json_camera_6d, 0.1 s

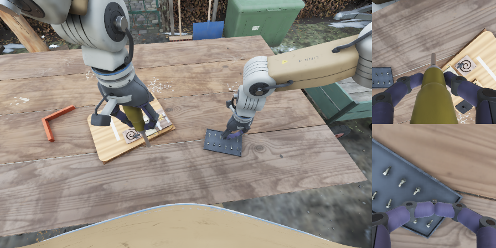R 192 51 628, 7 52 85, 94 -32 12, 0, tips 0 -7 129, 0 7 130. L -116 1 387, -1 55 84, -98 -16 9, 22, tips 0 19 146, 0 -19 146. Base. Head 0 57. Camera 580, 0 -54 -84
{"right": {"position": [0.192, 0.051, 0.628], "rotation": [-0.339, -0.791, 0.510, 0.938, -0.324, 0.121], "gripper": 0.000, "thumb": [0.000, -0.007, 0.129], "index": [0.000, 0.007, 0.130]}, "left": {"position": [-0.116, 0.001, 0.387], "rotation": [-0.188, 0.822, -0.537, -0.982, -0.164, 0.092], "gripper": 0.022, "thumb": [0.000, 0.019, 0.146], "index": [0.000, -0.019, 0.146]}, "base": [0.000, 0.000, 0.000], "head": [-0.001, 0.994]}

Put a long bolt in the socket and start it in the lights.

{"right": {"position": [0.192, 0.045, 0.620], "rotation": [-0.330, -0.793, 0.513, 0.941, -0.317, 0.117], "gripper": 0.000, "thumb": [0.000, -0.003, 0.127], "index": [0.000, 0.000, 0.126]}, "left": {"position": [-0.116, 0.000, 0.386], "rotation": [-0.188, 0.822, -0.538, -0.982, -0.163, 0.094], "gripper": 0.007, "thumb": [0.000, -0.011, 0.131], "index": [0.000, 0.024, 0.117]}, "base": [0.000, 0.000, 0.000], "head": [-0.002, 0.994]}
